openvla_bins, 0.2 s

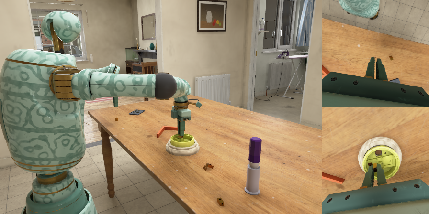R 96 121 1115, 2 97 25, 35 23 -91, 10. L -276 -12 1441, 3 97 26, -50 -21 84, 6. Base. Camera 486, -4 -96 -26

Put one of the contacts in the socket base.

128 133 129 128 128 129 17 128 128 128 128 128 128 19 128 128 128
